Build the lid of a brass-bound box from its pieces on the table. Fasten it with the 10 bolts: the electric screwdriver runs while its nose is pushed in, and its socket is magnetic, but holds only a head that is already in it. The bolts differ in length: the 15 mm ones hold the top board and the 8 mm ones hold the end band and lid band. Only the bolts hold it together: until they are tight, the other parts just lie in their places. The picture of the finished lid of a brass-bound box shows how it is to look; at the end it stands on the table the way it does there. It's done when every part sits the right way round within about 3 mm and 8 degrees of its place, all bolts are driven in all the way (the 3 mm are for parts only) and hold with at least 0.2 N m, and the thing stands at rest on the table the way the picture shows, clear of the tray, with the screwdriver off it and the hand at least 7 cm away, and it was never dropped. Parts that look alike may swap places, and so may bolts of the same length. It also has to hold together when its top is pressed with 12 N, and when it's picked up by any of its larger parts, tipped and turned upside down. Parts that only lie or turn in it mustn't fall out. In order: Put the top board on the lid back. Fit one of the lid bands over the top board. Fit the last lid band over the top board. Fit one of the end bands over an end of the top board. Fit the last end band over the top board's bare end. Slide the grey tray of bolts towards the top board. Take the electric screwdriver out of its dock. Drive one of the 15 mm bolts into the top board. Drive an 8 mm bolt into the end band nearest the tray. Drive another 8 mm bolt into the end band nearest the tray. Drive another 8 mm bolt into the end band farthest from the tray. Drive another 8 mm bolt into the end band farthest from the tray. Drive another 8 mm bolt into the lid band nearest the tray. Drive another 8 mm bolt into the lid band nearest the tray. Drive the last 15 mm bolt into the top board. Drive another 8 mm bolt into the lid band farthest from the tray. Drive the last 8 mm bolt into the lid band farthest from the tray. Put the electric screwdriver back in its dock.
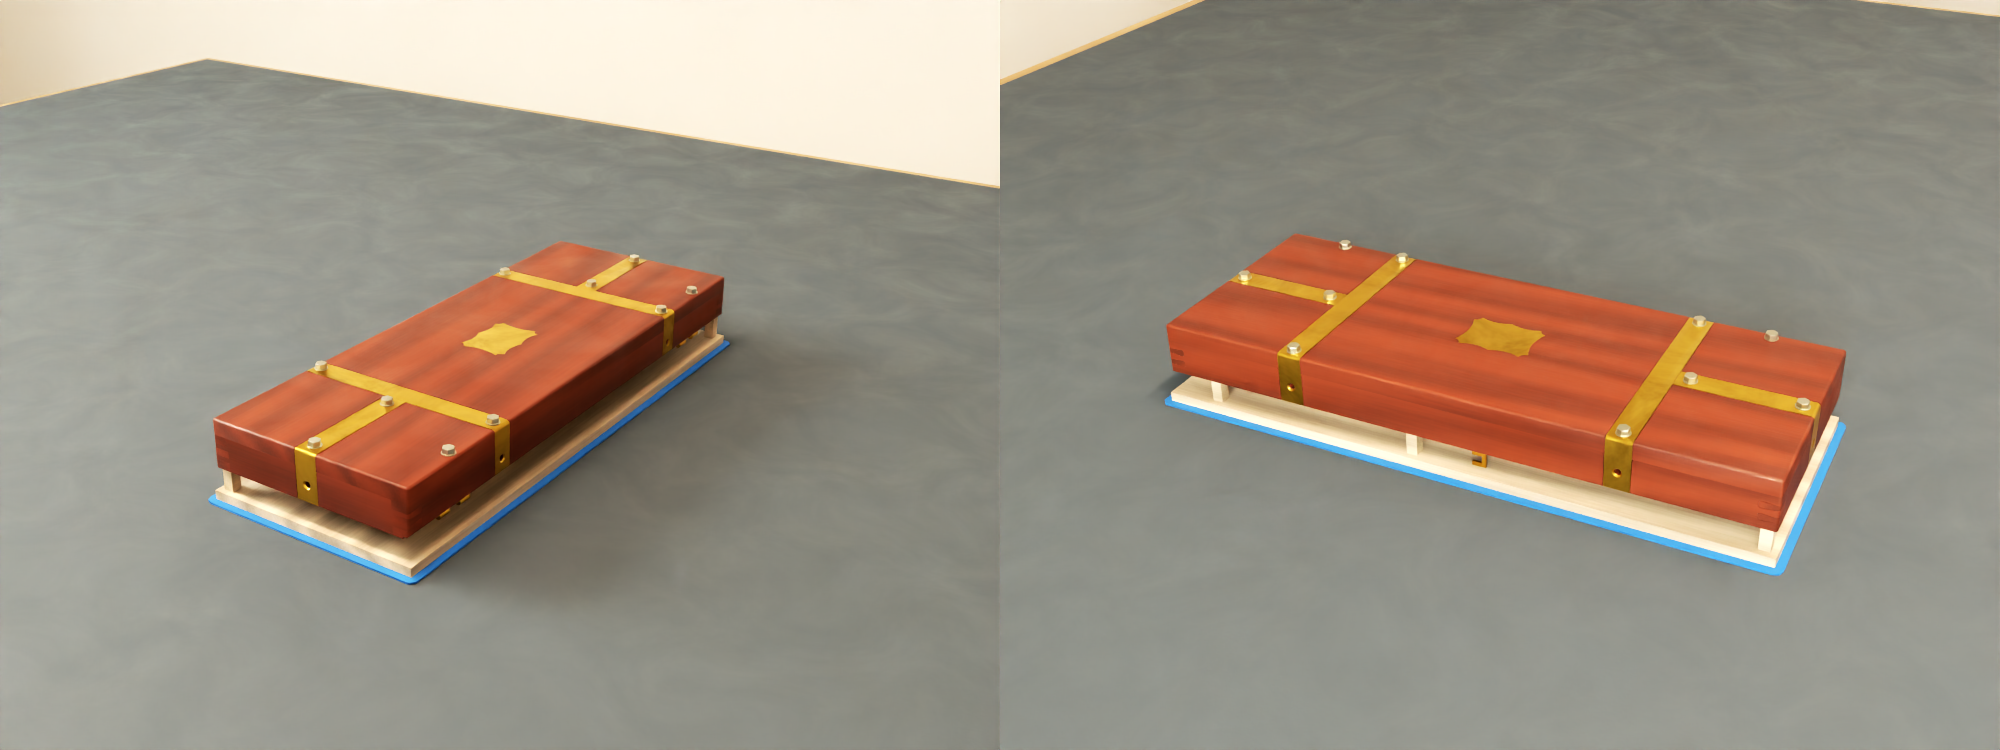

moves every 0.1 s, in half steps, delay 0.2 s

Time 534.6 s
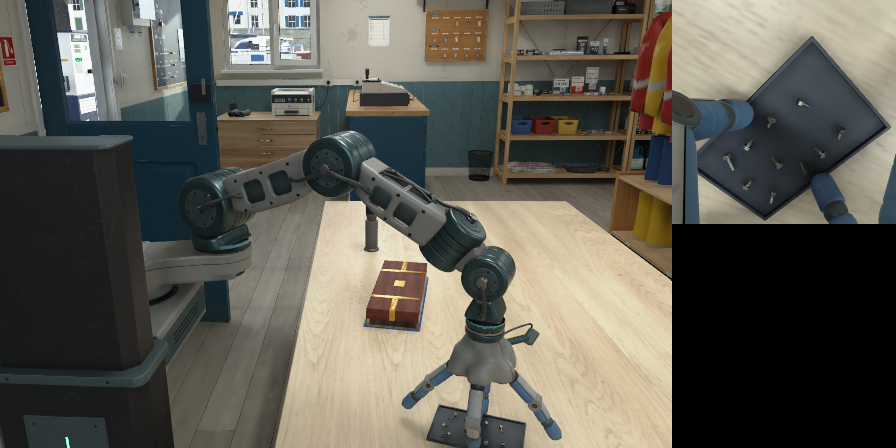C516 R557642455501600499464499407072t500455657i615500645m500546657r385500645e501539483

Ri493500504r507500505
Ri493500504r507500504
Ri493500504r507500504
hold
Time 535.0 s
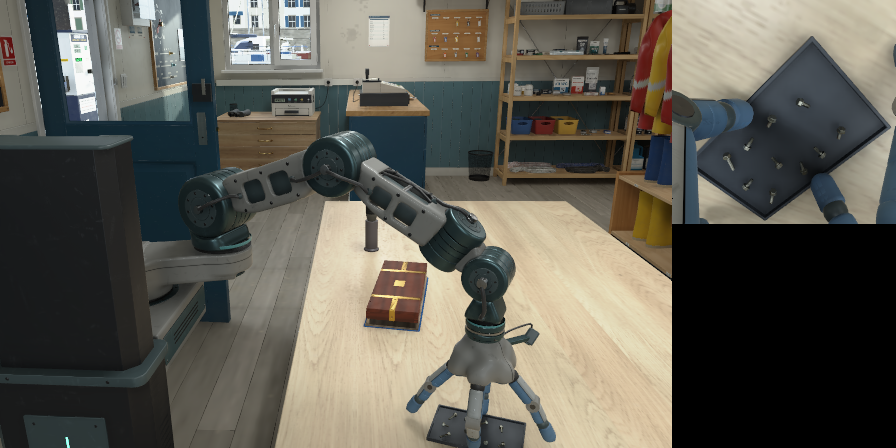C516 R557642455501600499464499407072t500455657i606500651m500546657r393500651e501539483

Ri495500503r505500502
Ri496500502
Rr503500501
Ri498500501r502500501
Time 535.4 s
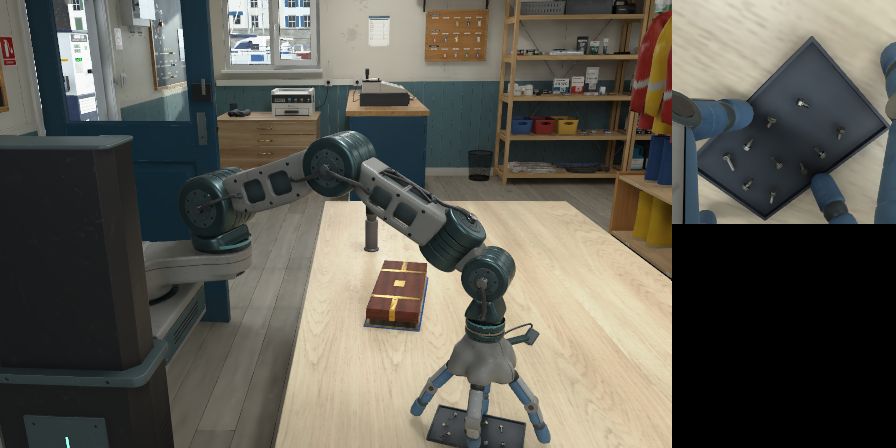C516 R557642455501600499464499407072t500455657i600500655m500546657r400500655e501539483

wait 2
R497506500
R497502500
R499498501
R497494500
R497490500
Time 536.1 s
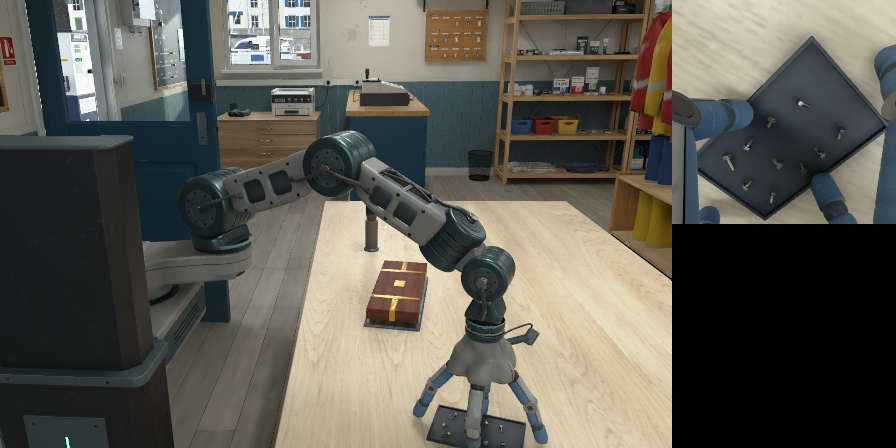C516 R557642455501600499464499407072t500455657i597500656m500546657r403500656e501539483

R497486500
R500484500
hold
R501486499
